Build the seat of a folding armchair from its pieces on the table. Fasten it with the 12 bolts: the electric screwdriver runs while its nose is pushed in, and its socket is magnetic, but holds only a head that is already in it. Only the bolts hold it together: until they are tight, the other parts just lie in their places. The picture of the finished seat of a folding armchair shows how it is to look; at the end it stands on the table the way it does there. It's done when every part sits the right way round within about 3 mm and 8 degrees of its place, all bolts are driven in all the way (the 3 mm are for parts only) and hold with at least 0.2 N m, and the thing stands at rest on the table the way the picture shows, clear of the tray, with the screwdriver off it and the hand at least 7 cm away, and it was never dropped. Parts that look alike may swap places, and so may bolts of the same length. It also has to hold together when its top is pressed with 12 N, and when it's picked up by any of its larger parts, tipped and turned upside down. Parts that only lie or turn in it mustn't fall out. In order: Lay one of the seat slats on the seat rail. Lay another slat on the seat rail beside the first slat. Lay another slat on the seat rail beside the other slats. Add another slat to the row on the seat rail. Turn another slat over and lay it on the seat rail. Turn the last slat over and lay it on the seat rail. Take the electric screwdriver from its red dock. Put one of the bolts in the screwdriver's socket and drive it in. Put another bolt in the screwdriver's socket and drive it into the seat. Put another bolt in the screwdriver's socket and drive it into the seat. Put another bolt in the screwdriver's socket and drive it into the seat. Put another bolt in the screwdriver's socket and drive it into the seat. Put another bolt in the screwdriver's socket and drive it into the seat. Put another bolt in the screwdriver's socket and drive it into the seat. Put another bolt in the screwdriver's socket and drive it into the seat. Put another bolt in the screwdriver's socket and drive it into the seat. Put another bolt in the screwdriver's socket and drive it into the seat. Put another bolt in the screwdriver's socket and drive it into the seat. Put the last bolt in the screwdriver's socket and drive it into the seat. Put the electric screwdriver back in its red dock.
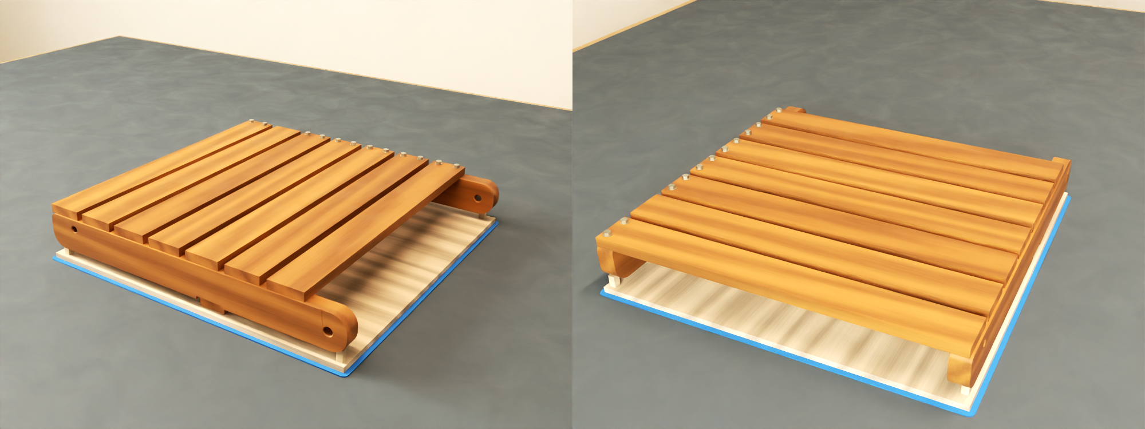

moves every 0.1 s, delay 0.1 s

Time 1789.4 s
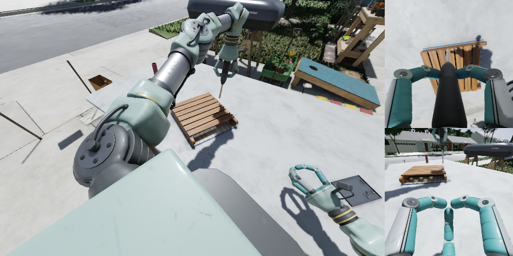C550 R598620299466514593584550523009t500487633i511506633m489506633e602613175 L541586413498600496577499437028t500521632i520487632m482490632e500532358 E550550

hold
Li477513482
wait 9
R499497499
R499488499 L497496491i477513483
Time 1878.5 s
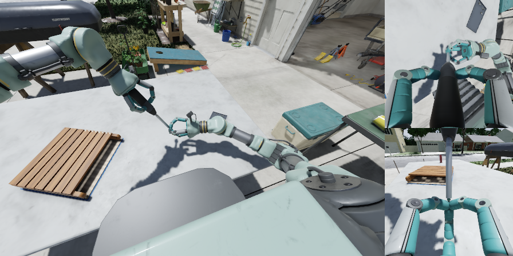C551 R472620347401514503509550586000t500493632i507504633m494504632e589612306 L455582346547588498578460549028t500521632i519485633m482489632e392534287 E482550

L510493499500500507500t501487492
L513492499500500510500t501487492
L515493498501500512500t501487492
L516493497501500513500t501487492m518508487
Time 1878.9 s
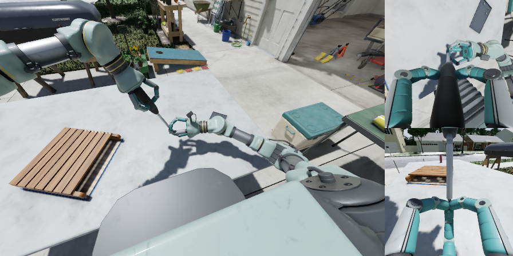C551 R472620347401514503509550586000t500493632i507504633m494504632e589612306 L459581347537593498582468548028t500521632i519485633m482489632e396529290 E482550

L517494497501500513500t501487492
L517494498501500513500t501487492
R499498499 L516495498500500512500t501487492i479514482
L514495498500500510500t501487492
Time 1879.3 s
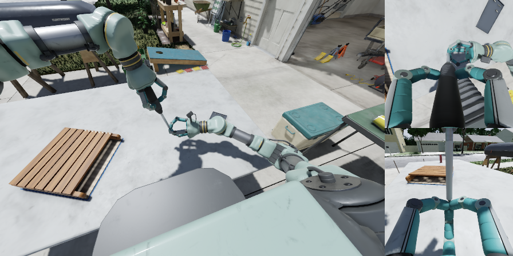C551 R472620347401514503509550586000t500493632i507504633m494504632e589612306 L465579346521598499586482548028t500521632i519485633m482489632e405522293 E482550

L510496497500500508500t501487491
L506497497t501487491
R499498498501500500500 L502498498501500502500t501487491
L500498498
